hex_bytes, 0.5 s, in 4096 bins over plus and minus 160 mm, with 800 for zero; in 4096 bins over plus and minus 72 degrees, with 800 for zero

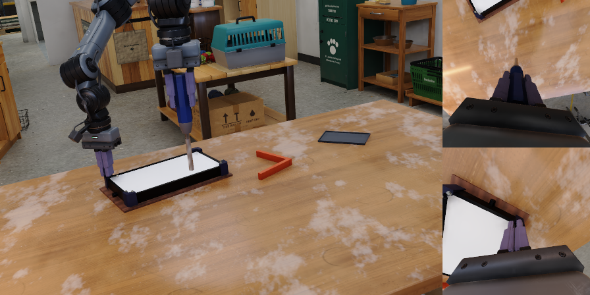R -368 523 1311, 0 100 -1, -95 0 32, 5. L -109 277 1058, 0 100 -1, 100 0 -4, 30. Base. Camera 583, -3 35 94, 100 10 0

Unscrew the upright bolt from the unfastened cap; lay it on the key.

7FE7FD80B7FC7FD347EFF800800800800800800FFF800800800
